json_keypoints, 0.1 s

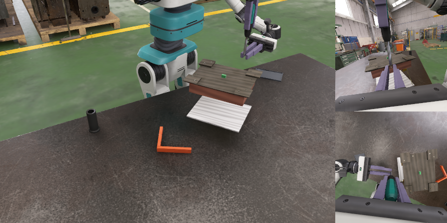R 451 0 355, 4 0 -100, 1 -100 0, 27. L 450 11 213, -1 -99 -14, -100 1 0, 15. Base. Camera 1045 -1125 802, -56 58 -59, 72 69 0
{"right": {"points": [445.9, 0.1, 474.5, 450.4, 23.8, 354.6, 450.8, -23.0, 354.5]}, "left": {"points": [451.3, 129.8, 229.2, 433.1, 11.0, 213.0, 467.6, 10.7, 213.0]}, "base": [0.0, 0.0, 0.000]}

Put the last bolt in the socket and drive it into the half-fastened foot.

{"right": {"points": [445.8, 0.1, 475.6, 450.5, 10.4, 355.7, 450.6, -9.6, 355.6]}, "left": {"points": [450.8, 129.8, 229.7, 433.7, 11.0, 213.3, 466.4, 10.8, 213.2]}, "base": [0.0, -0.1, 0.000]}
